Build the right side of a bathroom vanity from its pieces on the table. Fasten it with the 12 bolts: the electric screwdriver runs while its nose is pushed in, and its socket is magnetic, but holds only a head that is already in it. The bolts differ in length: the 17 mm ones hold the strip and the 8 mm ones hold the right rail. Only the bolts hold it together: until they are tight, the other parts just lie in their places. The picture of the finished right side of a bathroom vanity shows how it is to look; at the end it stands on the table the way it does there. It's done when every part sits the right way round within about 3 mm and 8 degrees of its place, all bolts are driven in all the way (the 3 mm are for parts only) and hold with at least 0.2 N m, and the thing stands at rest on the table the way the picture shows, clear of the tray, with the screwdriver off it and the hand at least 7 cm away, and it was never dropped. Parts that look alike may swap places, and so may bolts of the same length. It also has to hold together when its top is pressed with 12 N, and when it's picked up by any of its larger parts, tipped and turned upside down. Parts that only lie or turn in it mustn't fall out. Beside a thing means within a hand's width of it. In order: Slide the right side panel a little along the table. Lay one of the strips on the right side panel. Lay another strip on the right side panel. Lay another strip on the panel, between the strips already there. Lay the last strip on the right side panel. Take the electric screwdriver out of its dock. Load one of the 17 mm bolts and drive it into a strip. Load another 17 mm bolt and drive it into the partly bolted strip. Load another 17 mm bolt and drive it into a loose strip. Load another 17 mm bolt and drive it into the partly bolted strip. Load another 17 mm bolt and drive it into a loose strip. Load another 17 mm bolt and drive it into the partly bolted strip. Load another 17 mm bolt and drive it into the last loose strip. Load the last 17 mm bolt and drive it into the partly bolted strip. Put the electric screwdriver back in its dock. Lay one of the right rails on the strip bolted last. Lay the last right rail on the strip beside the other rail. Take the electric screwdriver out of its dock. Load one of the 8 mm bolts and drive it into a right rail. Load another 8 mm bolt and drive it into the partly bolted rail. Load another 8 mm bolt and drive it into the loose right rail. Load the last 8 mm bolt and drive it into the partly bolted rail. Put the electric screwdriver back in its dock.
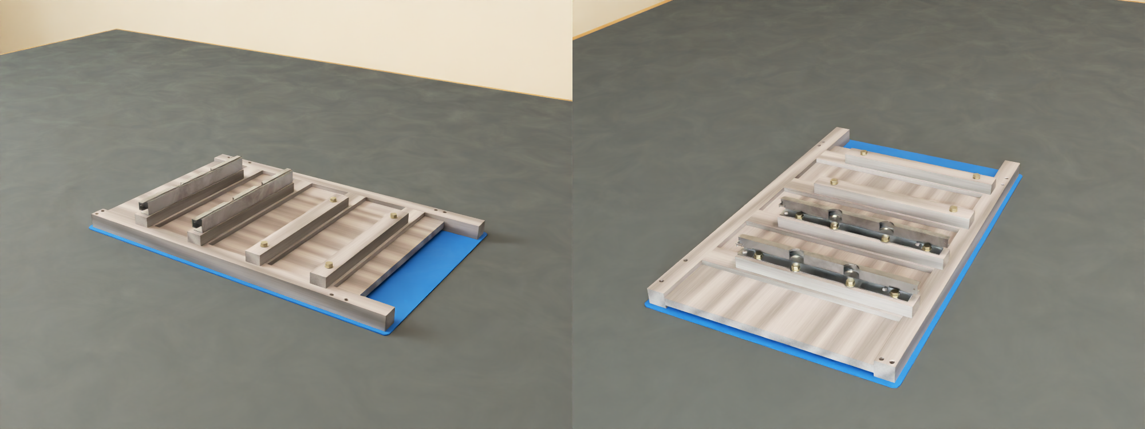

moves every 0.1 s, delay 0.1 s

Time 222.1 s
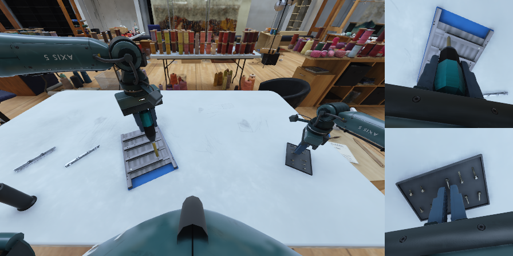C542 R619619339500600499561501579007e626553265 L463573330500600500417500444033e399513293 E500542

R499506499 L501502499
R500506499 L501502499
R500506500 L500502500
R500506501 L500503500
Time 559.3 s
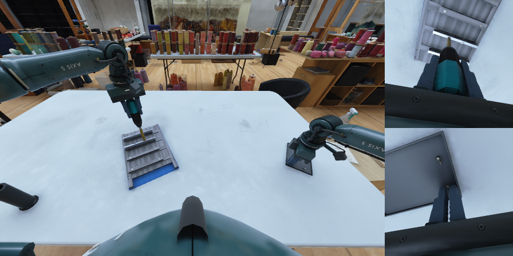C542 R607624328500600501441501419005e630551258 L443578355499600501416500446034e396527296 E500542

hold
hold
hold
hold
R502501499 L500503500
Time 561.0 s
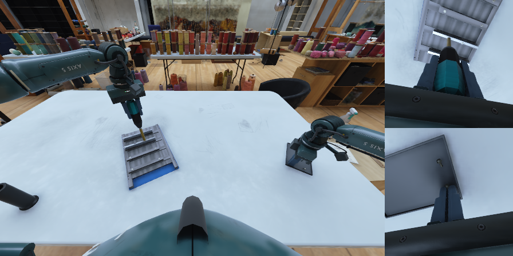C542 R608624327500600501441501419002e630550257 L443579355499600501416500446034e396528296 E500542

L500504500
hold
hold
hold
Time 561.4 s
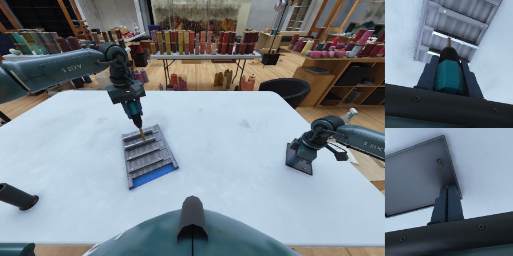C542 R608624327500600501441501419002e630550257 L443579355499600501416500446034e396528296 E500542

hold
R500500501
R500497501 L500504500
R498492501500498500500
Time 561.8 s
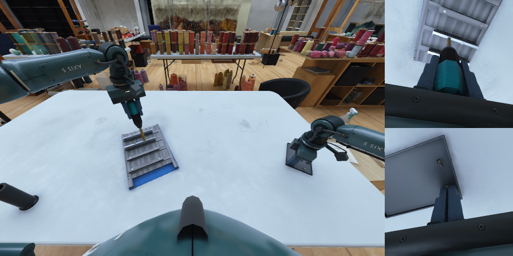C542 R608624327500600501441501419002e630550257 L443579355499600501416500446034e396528296 E500542

R492484501500492502500 L500504500
R484479502501485505500
R473480504502474509500 L500504500
R463483505503463513500 L500505500
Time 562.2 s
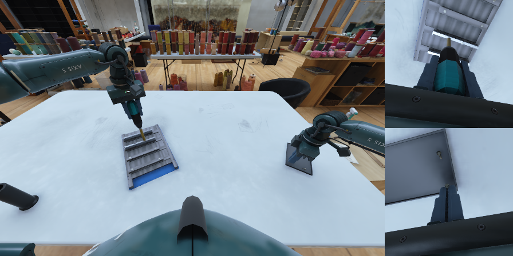C542 R604618328496600502450500413002e630549257 L443579355499600501416500446034e396528296 E500542

R457487505505459514500
R456490505508458515500
R455492505511458515500
R456492506513459515500
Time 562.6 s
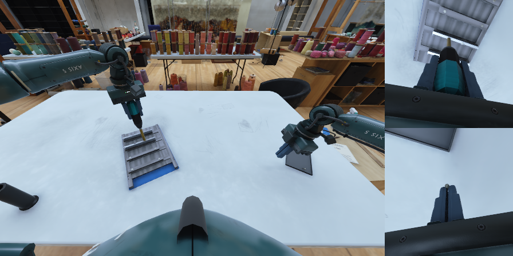C542 R588612330476597502505503400002e629550260 L443579355499600501416500446034e396528296 E500542

R456493506515460515500
R456495506517460515500
R456496506519461514500 L500504500
R456496505521462514500
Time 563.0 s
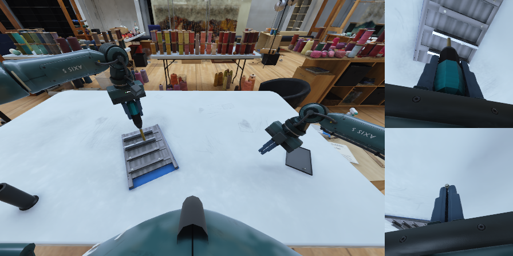C542 R569609332455589501556530423002e627554264 L443579355499600501416500446034e396528296 E500542

R457496506524463515500
R458496506526465515500
R457496506528467515500e490513511
R457496505529468515500
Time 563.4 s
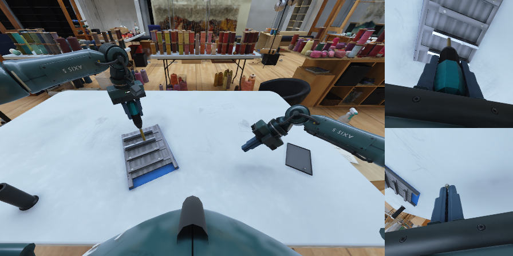C542 R551607335437578500575561476002e623560270 L443579355499600501416500446034e396528296 E500542

R458497505531469515500
R459497506532472515500
R458497506534473515500
R457497505536475515500
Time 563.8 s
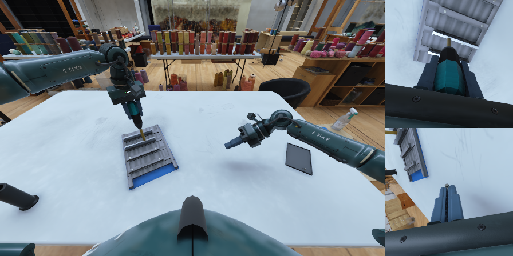C542 R533606337422562500558573537002e617567274 L443579355499600501416500446034e396528296 E500542

R457498506538477515500
R458498506538479515500
R459498506539481514500
R460498505539484514500
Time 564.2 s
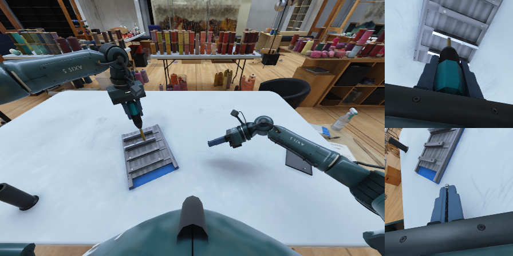C542 R515604340410544500523547585002e607579278 L443579355499600501416500446034e396528296 E500542

R467498504533488512500
R477499503524493508500
R488500502514496505500
hold
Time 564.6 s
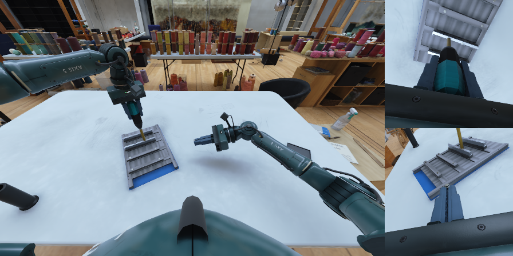C542 R501603341404529500501504600002e597588280 L443579355499600501416500446034e396528296 E500542

R500500501
hold
hold
L500502500
L500499500
